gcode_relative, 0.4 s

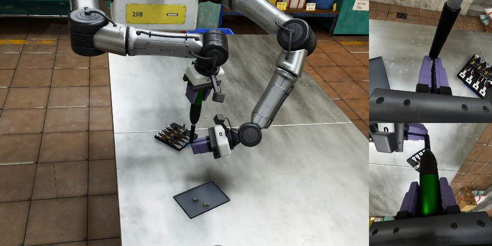R 472 68 287, -24 -11 -96, 34 -94 2, 31. L 482 83 100, -13 -93 -33, -99 14 0, 4. Base. Camera 1389 -206 867, -79 21 -58, 20 98 9

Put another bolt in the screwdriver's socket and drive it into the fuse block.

T1 G91 G1 X1.1 Y2.0 Z0.6 A0.0 B0.0 C0.0 S0.0
T2 G91 G1 X0.0 Y0.0 Z0.0 A0.0 B0.0 C0.0 S0.0
